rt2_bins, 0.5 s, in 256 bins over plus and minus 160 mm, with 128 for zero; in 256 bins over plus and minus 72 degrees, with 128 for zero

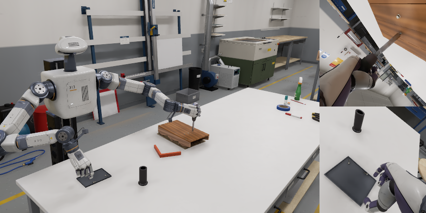R 504 -233 51, -22 12 -97, 97 10 -21, 42, tips 15 8 118, 15 86 119, 6 43 74, -10 40 66, -21 39 60. L 600 599 190, 5 99 -11, -98 8 21, 0, tips 35 -64 103, 20 -39 66, 5 -37 66, -9 -31 64, -22 -30 63. Base. Camera 1545 -863 815, -63 71 -33, 74 67 3

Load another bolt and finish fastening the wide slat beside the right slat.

0 128 128 128 128 128 128 143 128 128 128 128 128 128 128 128 128 128 128 128 128 128 128 128 128 123 129 128 128 255 128 128 128 128 128 128 128 128 128 128 128 128 128 128 128 128 128 128
